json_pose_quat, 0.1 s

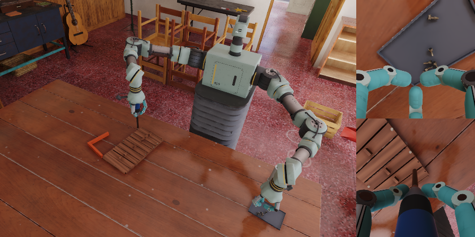R 444 -372 161, -2 0 -100, -97 -24 2, 21, tips 0 -18 146, 16 8 146, -17 8 146. L 575 387 47, 2 -10 -99, 29 95 -9, 14, tips 0 15 132, 13 -8 133, -12 -7 132. Base. Camera 1290 244 997, -71 -30 -64, -45 89 8
{"right": {"position": [0.444, -0.372, 0.161], "rotation": [0.006, 0.786, -0.618, -0.006], "gripper": 0.021, "thumb": [0.000, -0.018, 0.146], "index": [0.016, 0.008, 0.146], "middle": [-0.017, 0.008, 0.146]}, "left": {"position": [0.575, 0.387, 0.047], "rotation": [0.016, 0.147, 0.988, -0.048], "gripper": 0.014, "thumb": [0.000, 0.015, 0.132], "index": [0.013, -0.008, 0.133], "middle": [-0.012, -0.007, 0.132]}, "base": [0.000, 0.000, 0.000]}

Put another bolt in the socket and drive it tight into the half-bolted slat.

{"right": {"position": [0.442, -0.383, 0.149], "rotation": [0.009, 0.797, -0.605, -0.001], "gripper": 0.006, "thumb": [-0.002, 0.000, 0.136], "index": [-0.011, -0.005, 0.127], "middle": [0.013, -0.006, 0.125]}, "left": {"position": [0.579, 0.412, 0.037], "rotation": [0.002, -0.003, 1.000, -0.007], "index": [0.013, -0.007, 0.132]}}
